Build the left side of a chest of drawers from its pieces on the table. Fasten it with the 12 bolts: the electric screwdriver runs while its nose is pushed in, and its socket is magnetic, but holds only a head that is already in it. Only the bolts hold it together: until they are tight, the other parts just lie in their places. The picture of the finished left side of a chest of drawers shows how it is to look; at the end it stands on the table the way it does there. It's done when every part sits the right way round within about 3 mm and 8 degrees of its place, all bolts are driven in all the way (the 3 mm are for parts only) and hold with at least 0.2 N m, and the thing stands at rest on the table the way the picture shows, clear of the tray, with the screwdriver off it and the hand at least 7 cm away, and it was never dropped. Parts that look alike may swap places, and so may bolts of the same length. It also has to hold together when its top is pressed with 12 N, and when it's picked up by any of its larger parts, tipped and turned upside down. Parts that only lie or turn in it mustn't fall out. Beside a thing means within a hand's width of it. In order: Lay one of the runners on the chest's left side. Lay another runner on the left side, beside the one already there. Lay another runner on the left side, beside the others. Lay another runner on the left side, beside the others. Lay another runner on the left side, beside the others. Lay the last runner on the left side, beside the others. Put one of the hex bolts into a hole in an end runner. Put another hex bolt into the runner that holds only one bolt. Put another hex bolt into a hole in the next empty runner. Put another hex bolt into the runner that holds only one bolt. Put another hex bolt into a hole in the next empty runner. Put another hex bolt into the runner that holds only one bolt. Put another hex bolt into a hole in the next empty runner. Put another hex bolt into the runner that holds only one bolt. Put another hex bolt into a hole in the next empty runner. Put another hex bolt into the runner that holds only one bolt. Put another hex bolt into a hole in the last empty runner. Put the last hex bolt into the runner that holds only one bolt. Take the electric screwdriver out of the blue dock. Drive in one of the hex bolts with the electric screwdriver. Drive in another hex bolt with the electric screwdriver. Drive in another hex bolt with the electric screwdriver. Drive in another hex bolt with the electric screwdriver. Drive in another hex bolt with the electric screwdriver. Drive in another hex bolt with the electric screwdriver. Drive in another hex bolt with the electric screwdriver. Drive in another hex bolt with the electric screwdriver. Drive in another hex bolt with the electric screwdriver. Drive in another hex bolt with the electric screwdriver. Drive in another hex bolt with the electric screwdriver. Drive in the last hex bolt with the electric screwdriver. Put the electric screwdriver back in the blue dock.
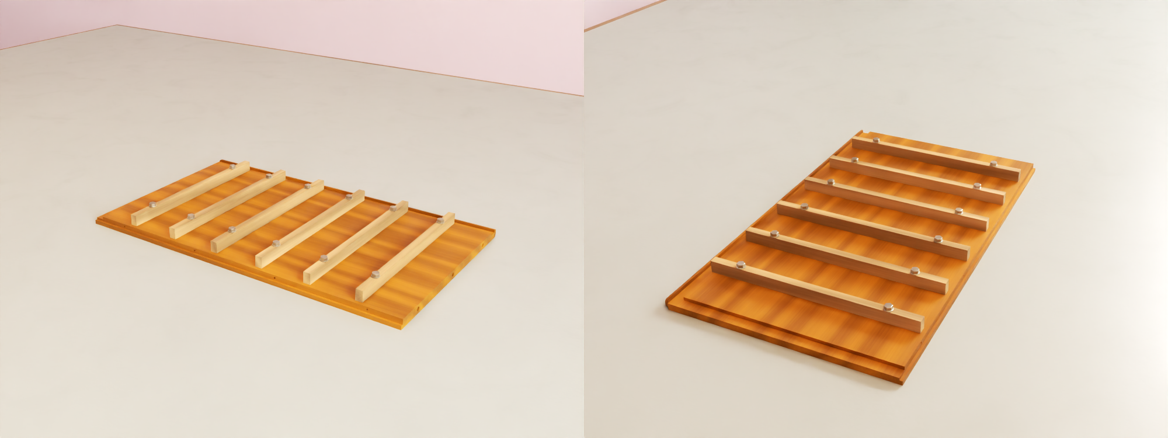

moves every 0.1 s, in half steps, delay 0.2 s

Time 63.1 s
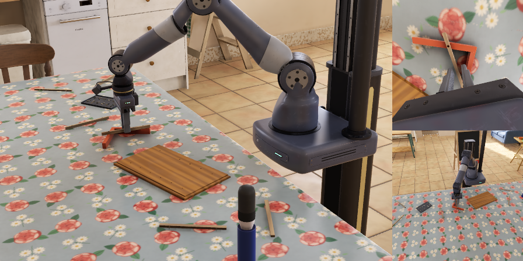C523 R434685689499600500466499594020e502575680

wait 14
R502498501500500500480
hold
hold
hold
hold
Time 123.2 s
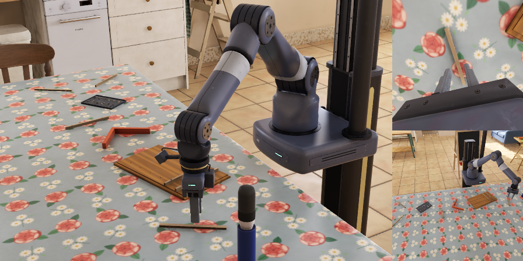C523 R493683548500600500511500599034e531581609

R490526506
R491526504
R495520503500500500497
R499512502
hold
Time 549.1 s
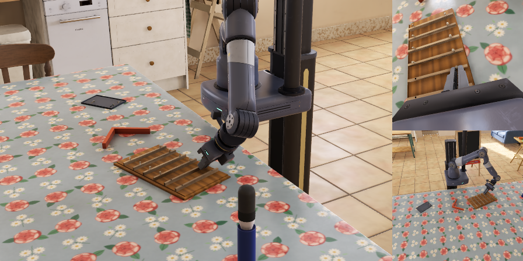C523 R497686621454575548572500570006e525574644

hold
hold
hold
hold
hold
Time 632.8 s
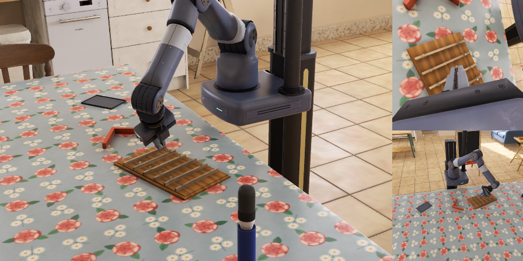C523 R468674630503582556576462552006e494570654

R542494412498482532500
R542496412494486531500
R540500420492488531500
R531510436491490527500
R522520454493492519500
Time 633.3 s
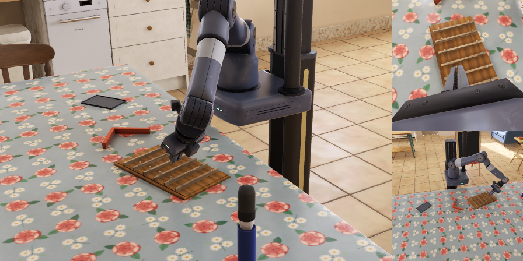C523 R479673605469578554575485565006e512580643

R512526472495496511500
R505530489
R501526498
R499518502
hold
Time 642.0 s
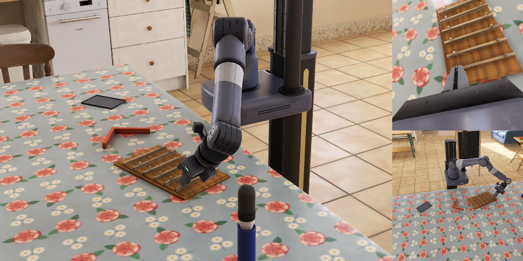C523 R484683593454575548572500569006e519594636

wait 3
R499500502
R499504504
R501508504
R501510502
R501508502
R499508502
R499506502
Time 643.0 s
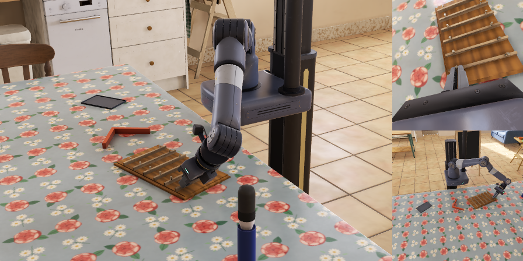C523 R484685594454575548572500569006e519595636

hold
hold
hold
hold
hold
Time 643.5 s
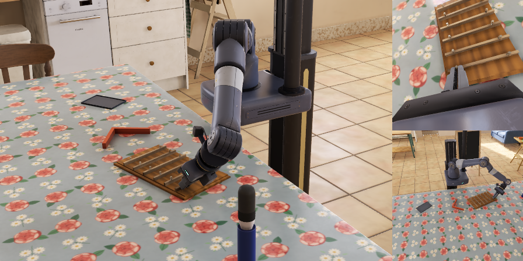C523 R484686594454574548572500569006e519596636

hold
hold
hold
hold
hold
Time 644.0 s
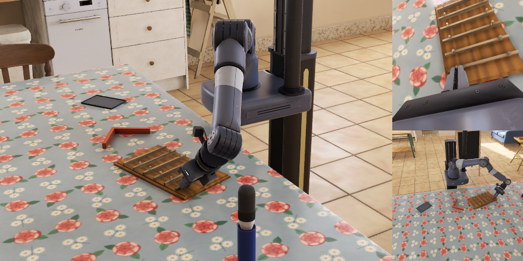C523 R484686594454574548572500569006e519596636

R502502501
hold
hold
hold
hold
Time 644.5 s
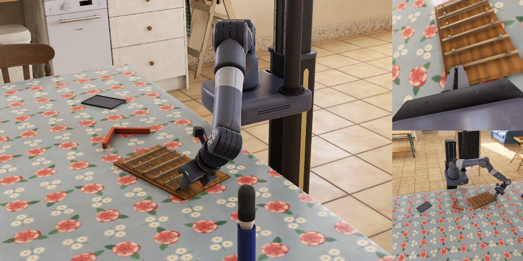C523 R484686593454574548572500569006e519596636

hold
hold
hold
R499500502500500500514
R499500502500500500510
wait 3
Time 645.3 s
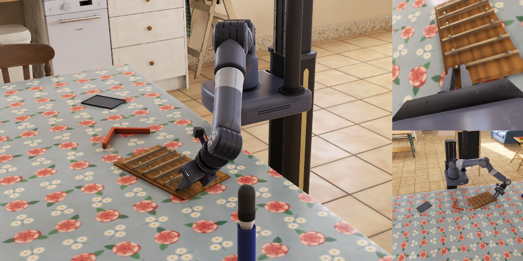C523 R484687593453574548572500569016e519597636

hold
hold
hold
hold
hold
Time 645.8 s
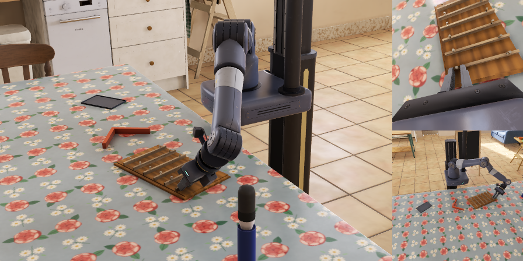C523 R484687593454574548572500569016e519597636

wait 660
R501492502
R501484502
R501470502
R499458502
R499458502
R499470504
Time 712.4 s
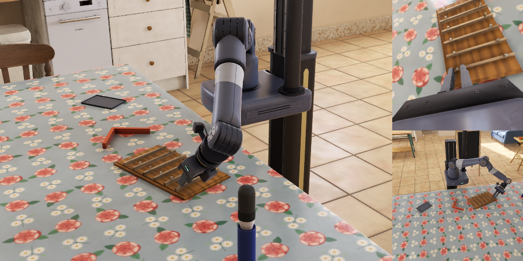C523 R484682593454574548572500569016e519594636

R499482504
hold
hold
hold
hold
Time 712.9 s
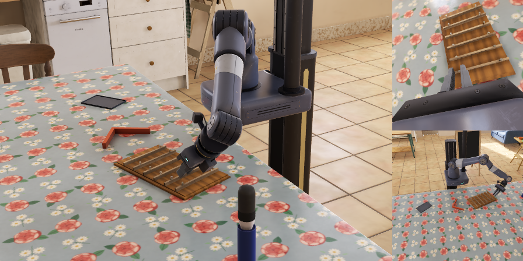C523 R484677594454574548572500569016e519589638

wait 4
B499503500
B497511500
B495521500
B492531500
B490540500
B488547501
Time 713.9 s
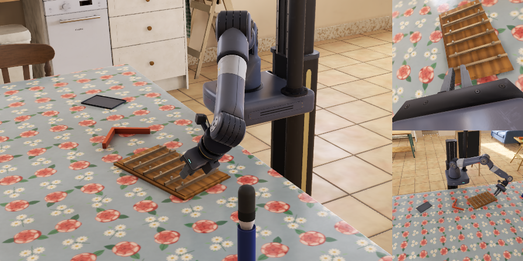C523 R487677590454574548572500569016e522590634

B486554501
B485559500
B485563500
B484565501
B483564501
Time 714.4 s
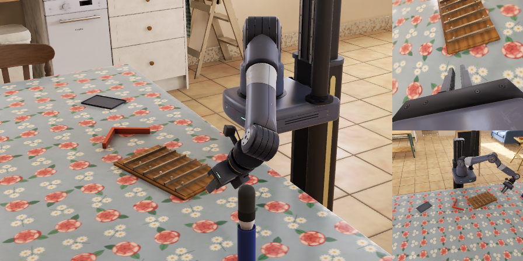C523 R505677569454574548572500570016e540590613

B484563500
B485561500
B486557500
B487551501
B489544501
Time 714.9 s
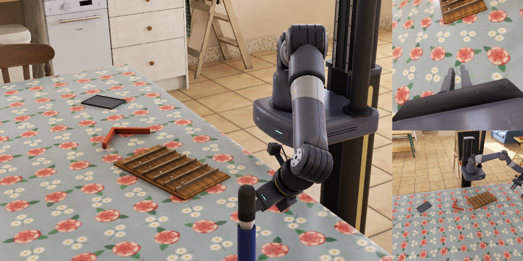C523 R531677539453574548572500570016e567589581

B491535500
B493526500
B496516500
B498507500
hold
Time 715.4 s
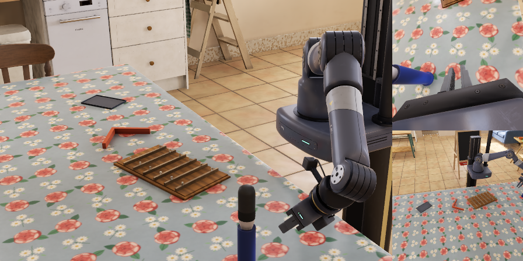C523 R544677524453574548572500570016e578589568

hold
hold
hold
hold
hold
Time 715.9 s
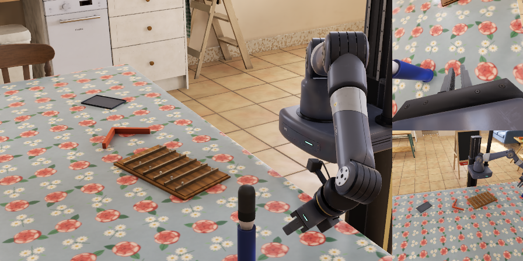C523 R545677522453574548572500570016e580589567

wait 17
R499492502
R498484501498500499503
R494470498495500497500
R489454495494500492506
R484434492490500489500
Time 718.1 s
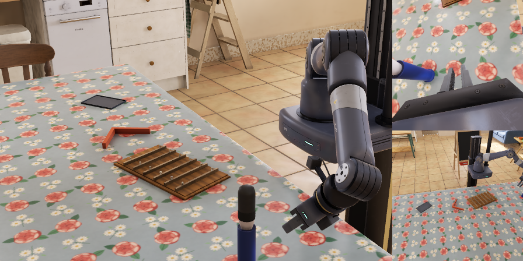C523 R544675522454575547572500570019e580588567

R478422488487500486506
R475414485485500486500
R473412485483500485505
R471412486482500483500
R469412484482500481509
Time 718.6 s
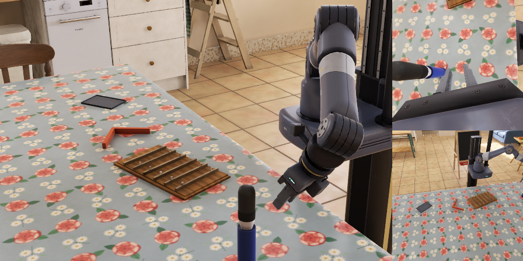C523 R539655519463585538571500570034e575576573

R462414478479500478500
R458424472475500477509
R454440471472500474500
R454454471470500471505
R457474474474500474500
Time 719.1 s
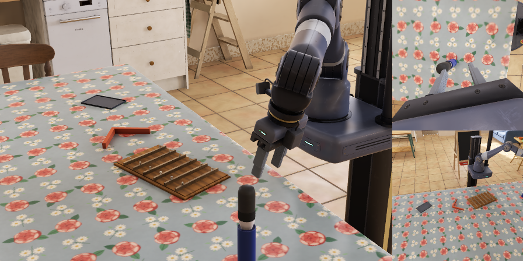C523 R529633512481596519571500570052e567566581

R466496479479500478500
R481512487487500486500
R491522496
R498520501498500499500
R501514502498500499504
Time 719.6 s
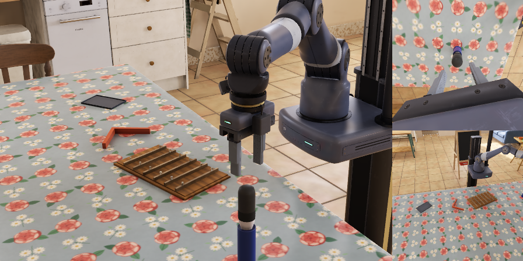C523 R520631506500600501571500570057e556569583

R501506502
hold
R501498504500500500497
hold
hold
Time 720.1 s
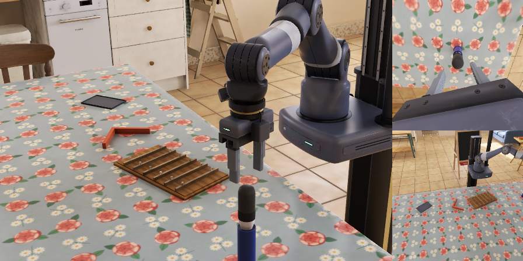C523 R519634506500600500571500570061e556570583

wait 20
R501504502
R501510502
R501522502
R499534502500500500503
R499544502
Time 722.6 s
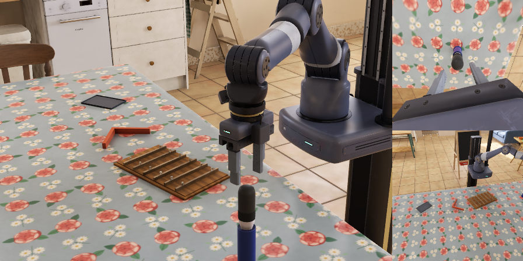C523 R520635506500600500571500570058e556570583

R499548502500500500493
R501550502
R501550502498500499491
R501550502
R501546502
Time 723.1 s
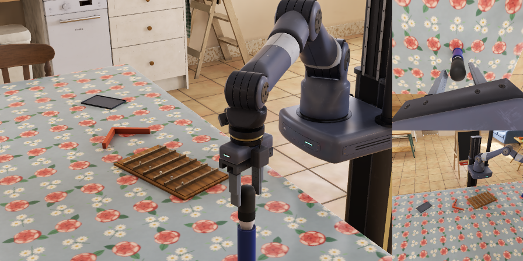C523 R519649506500600500571500570051e555573581

R501534502
R501520502
R499508502
R499502502499500502460
R499498502499500502460
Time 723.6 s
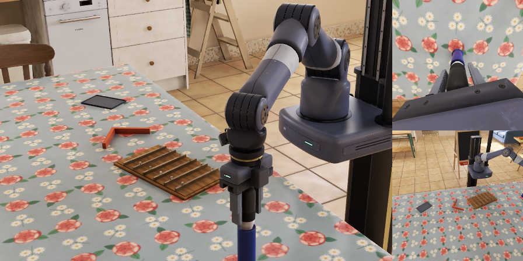C523 R520658506500600500571500570051e554575580

R501496502500500500460
R501498502500500500460
hold
hold
hold
hold
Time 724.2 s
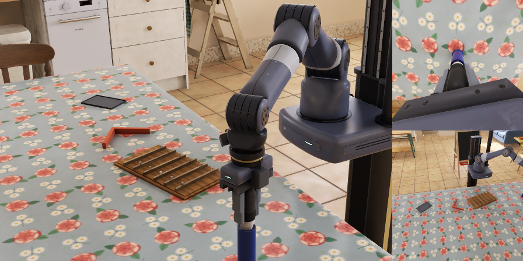C523 R520659506500600500571500570036e554576580

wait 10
R499494502
R501484502
R501466502
R501442502
R499426504
R498420506
R498422506
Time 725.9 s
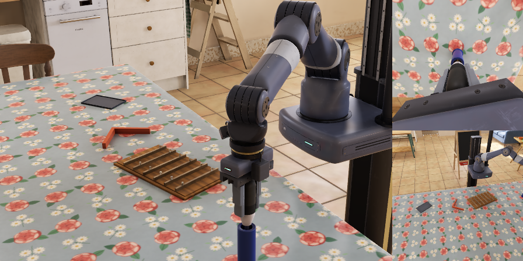C523 R520652506500600500571501570036e555573581

R501422502
R499426504
R494434515
R485448533
R473470555501500498500
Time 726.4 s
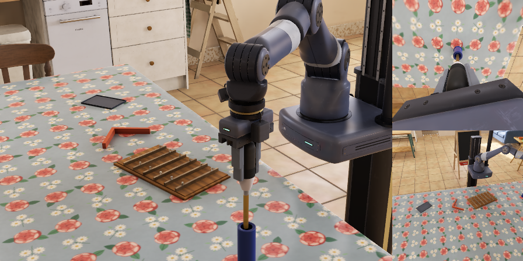C523 R519632507499600500571501570036e556569583

R461490568502500499500
R453500577504498499500
R450506580505498497500
R448508581503498497500
R448510581503498497500
